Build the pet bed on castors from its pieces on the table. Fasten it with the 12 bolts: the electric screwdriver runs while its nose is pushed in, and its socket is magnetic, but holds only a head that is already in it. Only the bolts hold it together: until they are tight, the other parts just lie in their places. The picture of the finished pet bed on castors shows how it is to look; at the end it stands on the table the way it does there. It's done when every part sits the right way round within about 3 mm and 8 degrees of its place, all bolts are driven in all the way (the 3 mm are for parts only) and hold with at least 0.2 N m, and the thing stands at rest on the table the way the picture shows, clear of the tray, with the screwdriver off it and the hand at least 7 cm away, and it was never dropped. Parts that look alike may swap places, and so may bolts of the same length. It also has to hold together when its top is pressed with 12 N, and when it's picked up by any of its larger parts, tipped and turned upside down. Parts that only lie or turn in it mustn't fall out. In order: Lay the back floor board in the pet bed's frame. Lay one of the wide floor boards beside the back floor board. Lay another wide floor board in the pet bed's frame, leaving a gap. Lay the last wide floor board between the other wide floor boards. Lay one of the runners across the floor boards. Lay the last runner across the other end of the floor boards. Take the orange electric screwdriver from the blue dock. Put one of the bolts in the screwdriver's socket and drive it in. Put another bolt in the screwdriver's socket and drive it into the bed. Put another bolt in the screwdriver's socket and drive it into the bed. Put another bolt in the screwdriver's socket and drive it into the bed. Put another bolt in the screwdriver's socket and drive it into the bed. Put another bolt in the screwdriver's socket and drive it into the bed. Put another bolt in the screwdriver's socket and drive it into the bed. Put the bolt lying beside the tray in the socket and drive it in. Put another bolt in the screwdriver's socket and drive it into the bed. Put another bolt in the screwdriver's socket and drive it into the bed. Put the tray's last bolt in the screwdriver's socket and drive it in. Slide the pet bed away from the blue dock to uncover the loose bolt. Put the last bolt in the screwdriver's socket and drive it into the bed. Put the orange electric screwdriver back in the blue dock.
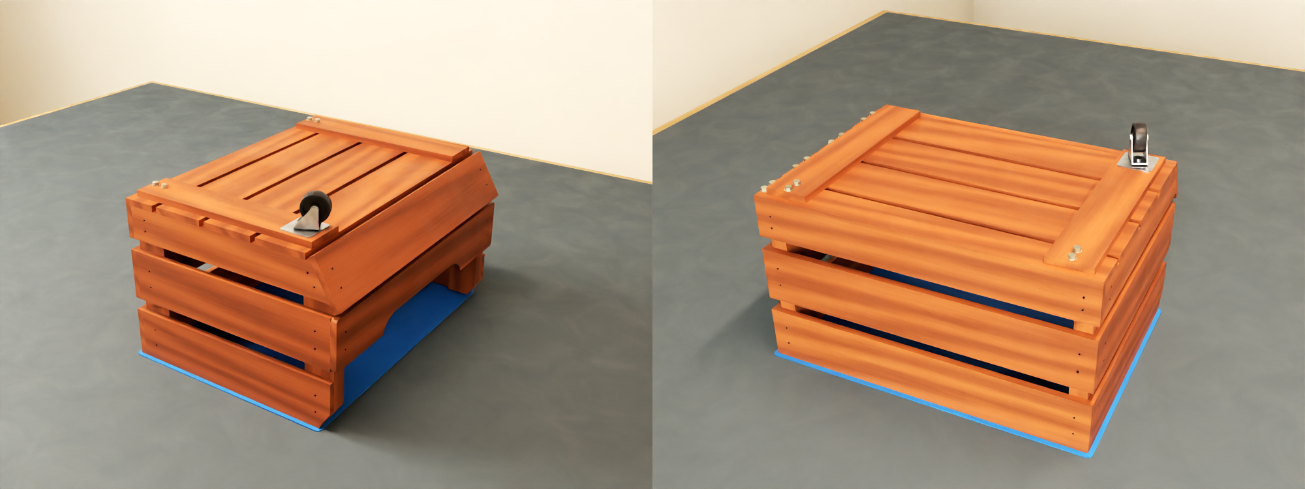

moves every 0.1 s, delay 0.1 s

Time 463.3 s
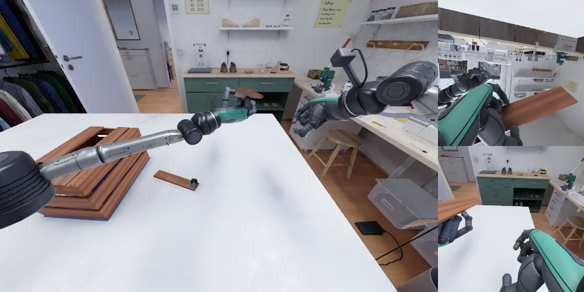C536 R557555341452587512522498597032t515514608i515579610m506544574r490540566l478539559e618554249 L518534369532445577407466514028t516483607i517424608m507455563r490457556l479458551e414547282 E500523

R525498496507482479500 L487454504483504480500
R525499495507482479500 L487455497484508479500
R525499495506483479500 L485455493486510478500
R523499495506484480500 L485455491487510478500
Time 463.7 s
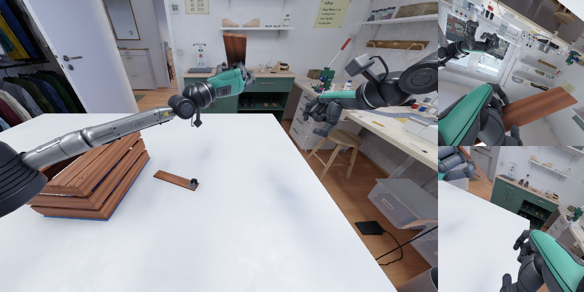C536 R568554340477597512494486599032t515514608i515579610m506544574r490540566l478539559e620551245 L512515370524458587404499527028t516483607i517424608m507455563r490457556l479458551e411542281 E500523

R518499497505487484500 L485455490488511478500
R512499498503491490500 L484453490488511478500
R506500499501496495500 L484453491487511478500
R501500499 L484454492487511477500e495490497
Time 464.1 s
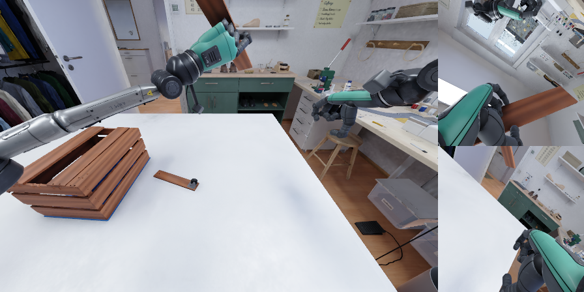C536 R576554339494599516475484595032t515514608i515579610m506544574r490540566l478539559e622549242 L505497367526466590414535538028t516483607i517424608m507455563r490457556l479458551e407537279 E500523

Re501497498 L484455492487511477500
L483455491488510478500
L478457490490510477500
L472463492491509476500
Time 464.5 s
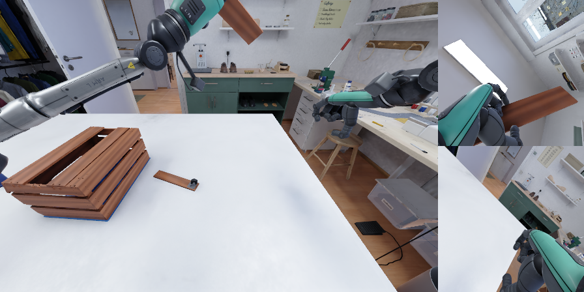C536 R576555339495599516475484595032t515514608i515579610m506544574r490540566l478539559e622549242 L498478363531474592437567540028t516483607i517424608m507455563r490457556l479458551e406534278 E500523

L465468493492508475500
L461470493493507475500
L458472492494506475500e489504493
L458471491494506475500
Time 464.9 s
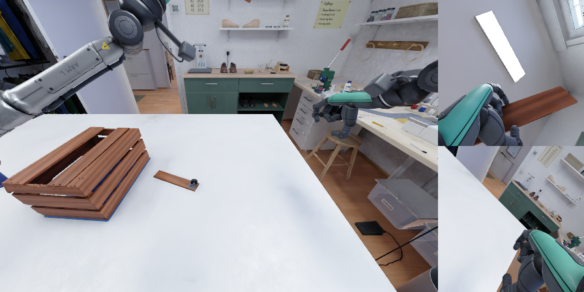C536 R576555339495599515475484595032t515514608i515579610m506544574r490540566l478539559e622549242 L484465360532474591470588536028t516483607i517424608m507455563r490457556l479458551e402537276 E500523

L458471491494506475500
L458473493494506475500
L459480495494504476500e492499494
L460489497493501477500
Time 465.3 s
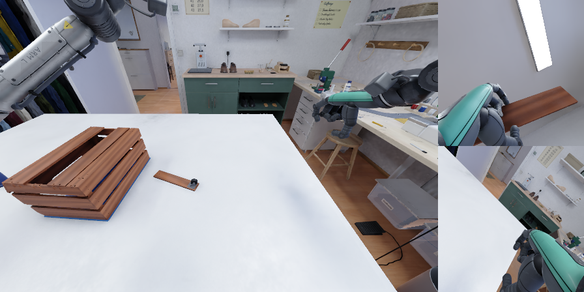C536 R576555339495599516475484595032t515514608i515579610m506544574r490540566l478539559e622549242 L466454357530471591507596529028t516483607i517424608m507455563r490457556l479458551e399537274 E500523

L459503500492498480500
L459516504490496482500e487507489
L459523507489494483500
L459524507489493483500
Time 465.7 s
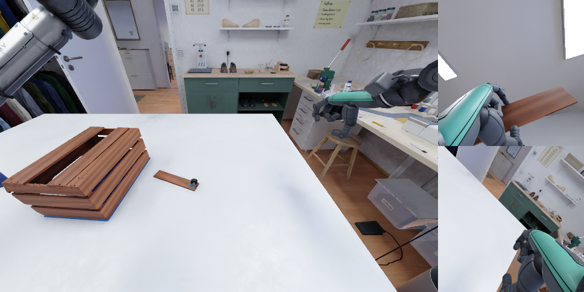C536 R576554339495599515475484595032t515514608i515579610m506544574r490540566l478539559e622549242 L448456358520475595534593517028t516483607i517424608m507455563r490457556l479458551e394539269 E500523

L460525507489493484500e490506490
L460525507489493484500
L460525507489493484500
L460526507489493484500
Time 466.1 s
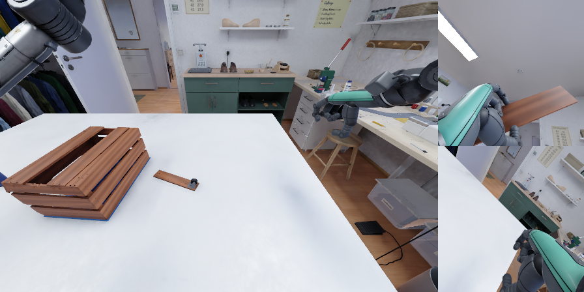C536 R576554339495599516475484595032t515514608i515579610m506544574r490540566l478539559e622549242 L431467361506487599554584507028t516483607i517424608m507455563r490457556l479458551e390542265 E500523

L459526507489493484500e493502492
L460526507489493484500
L465529502488494485500
L473534497487494487500
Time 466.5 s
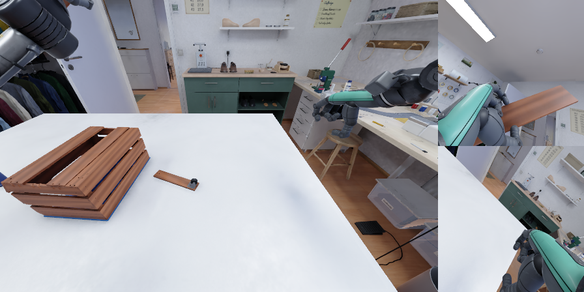C536 R576554339495599516475484595032t515514608i515579610m506544574r490540566l478539559e622549242 L413479364496503600571570501028t516483607i517424608m507455563r490457556l479458551e387544262 E500523

L479539491486494489500e490503487
L484542488485495490500
L487544487485495490500
L487543487485495490500
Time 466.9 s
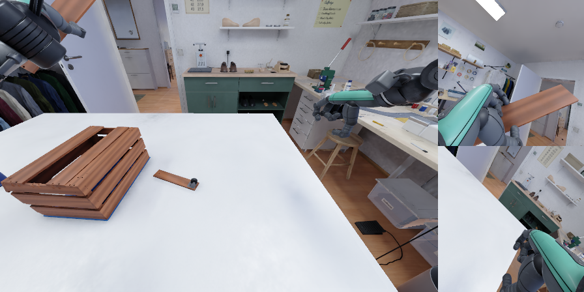C536 R576554339495599515475484595032t515514608i515579610m506544574r490540566l478539559e622549242 L405497360491524597582557494028t516483607i516424607m507455563r490457556l479458551e383546256 E500523

L487545487484495490500e492502487
L487545487484495490500
L487545488484495490500
L487545488484495490500
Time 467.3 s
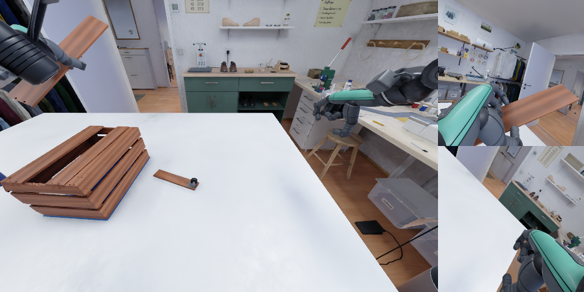C536 R576554338495599515475484595032t515514608i515579610m506544574r490540566l478539559e622549242 L399516354489546588590542489028t516483607i517424607m507455563r490457556l479458551e380547250 E500523

L487545488485495490500e495500488
L486545488485495490500
L486544489485496490500
L486546489484496490500
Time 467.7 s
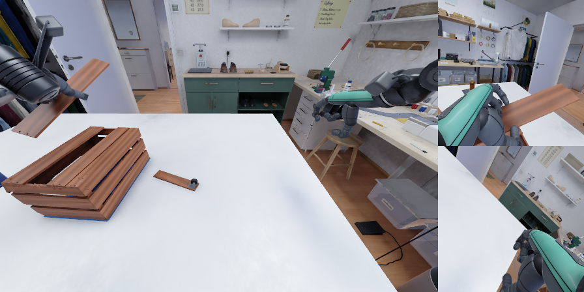C536 R576555339495599516475484595032t515514608i515579610m506544574r490540566l478539559e622549242 L394537350492565576596526488028t516483607i517424607m507455563r490457556l479458551e377548245 E500523

L486545489484495490500
L486544489485495490500
L488541490487496491500t501494498
L490538491489497493500
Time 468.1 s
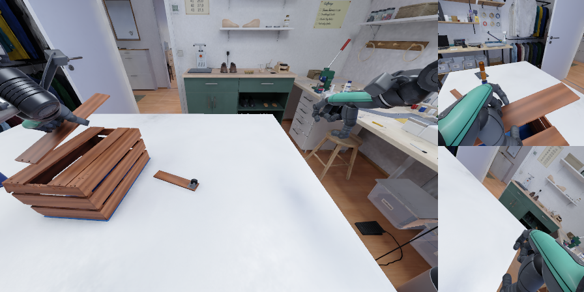C536 R576555339495599515475484595032t515514608i515579610m506544574r490540566l478539559e622549242 L388557345498580560599510490028t516483607i517424607m507455563r490457556l479458551e376550242 E500523

L493533494492498496500e498500495
L497526498496499498500t500494499
L499517500
L500510499
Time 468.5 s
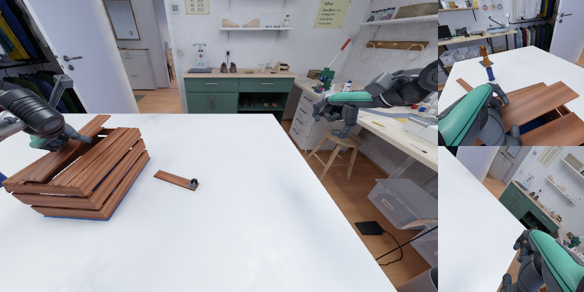C536 R576554339495599515475484595032t515514608i515579610m506544574r490540566l478539559e622549242 L386570342501585552600503492028t517482607i516424608m507455563r490457556l479458551e376550240 E500523

L500504499
hold
hold
hold
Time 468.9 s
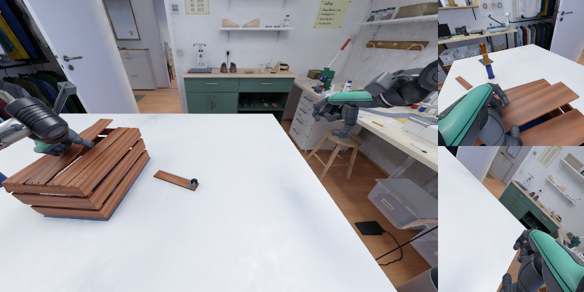C536 R576554339495599516475484595032t515514608i515579610m506544574r490540566l478539559e622549242 L386572342501585552600504492028t517482607i516424608m507455563r490457556l479458551e375550239 E500523

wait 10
Lt499494498
hold
hold
hold
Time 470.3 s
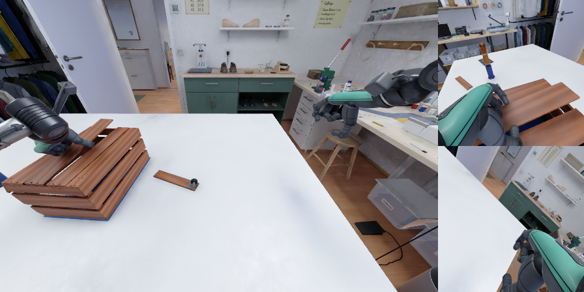C536 R576554339495599516475484595032t515514608i515579610m506544574r490540566l478539559e622549242 L386572342501585552600504492028t516482607i516424608m507455563r490457556l479458551e375550240 E500523

hold
hold
Lt500495499
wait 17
L500500500499500500500
L500501500498500500500
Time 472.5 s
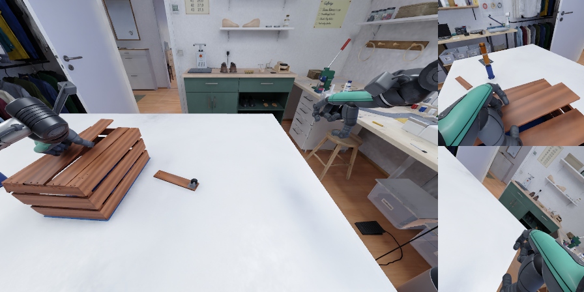C536 R576554339495599516475484595032t515514608i515579610m506544574r490540566l478539559e622549242 L386572342501585552600504492028t516482607i516424608m507455563r490457556l479458551e376550240 E500523

L500503500496500500500
L500505500494499500500
L500506501493499499500
L500506501494500499500
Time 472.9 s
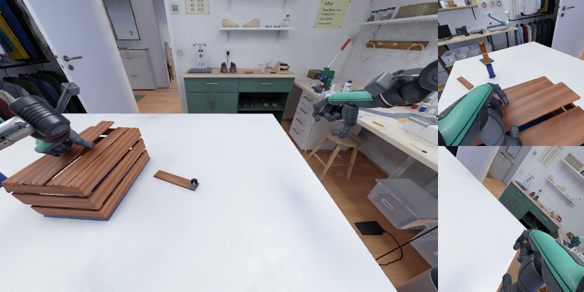C536 R576554339495599516475484595032t515514608i515579610m506544574r490540566l478539559e622549242 L386574342501589546600503493028t516482607i516424608m507455563r490457556l479458551e377552243 E500523

L500505500496500500500
L500503500
L500501500t501494499
hold
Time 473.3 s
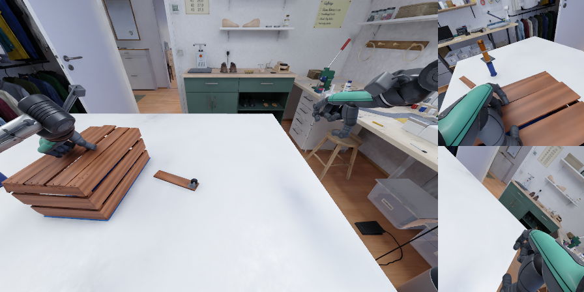C536 R576554339495599516475484595032t515514608i515579610m506544574r490540566l478539559e622549242 L386575342501591542600502493028t516482607i516424608m507455563r490457556l479458551e377552244 E500523

hold
L500501500
hold
hold
Rl501500500 Ll500500499
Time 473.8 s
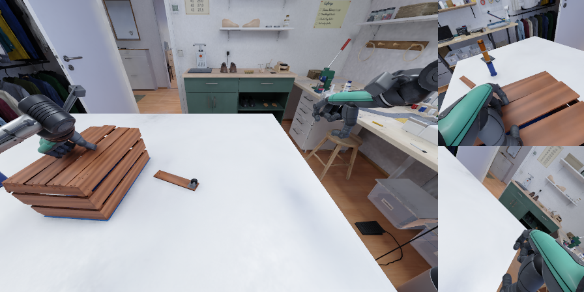C536 R576554339495599516475484595032t515514608i515579610m506544574r490540566l478539559e622549242 L386576342501591542600502493028t517482607i516424607m507455563r490457556l478458551e377552244 E500523

Lt499494498
hold
hold
hold
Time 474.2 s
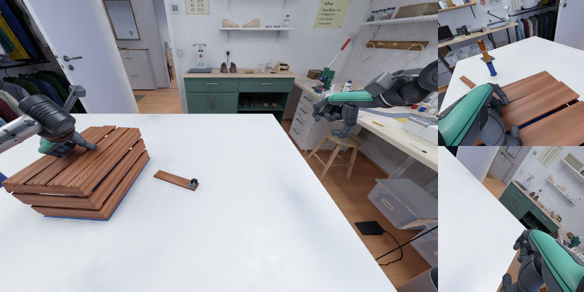C536 R576554339495599516475484595032t515514608i515579610m506544574r490540566l479539559e622549242 L386576342501591542600502493027t517481607i516424608m507455563r490457556l478458550e377552244 E500523

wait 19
L500498500
L500497500
L500497500500501500500t500495499
L500498500500502500500
L501500499i501507498
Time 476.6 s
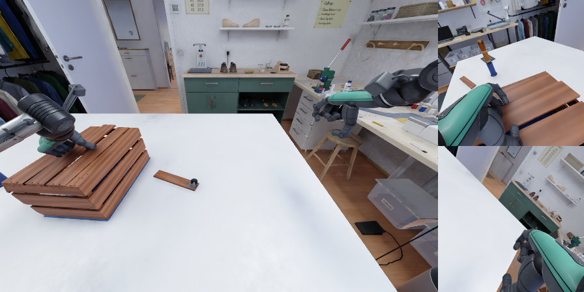C536 R576554339495599515475484595032t515514608i515579610m506544574r490540566l479539559e622549242 L386575342502591542600502492027t517482607i516424608m507455563r490457556l478458550e377552244 E500523

hold
L500501500
L499501500
L500501500
